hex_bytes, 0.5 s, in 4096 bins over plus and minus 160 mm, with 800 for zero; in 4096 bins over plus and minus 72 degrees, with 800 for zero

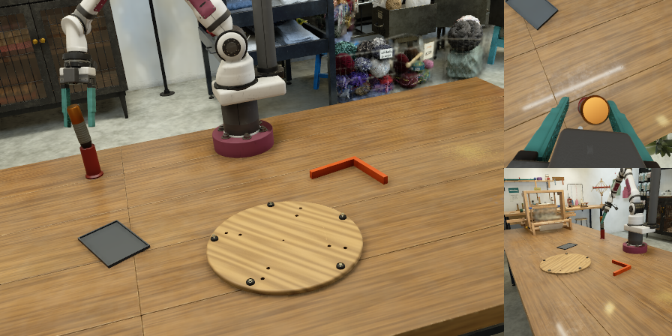R -492 478 1307, -8 92 -39, -97 1 23, 58. Camera 634, -5 45 89, 99 10 0

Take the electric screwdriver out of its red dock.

77281094B8037FB7FE733
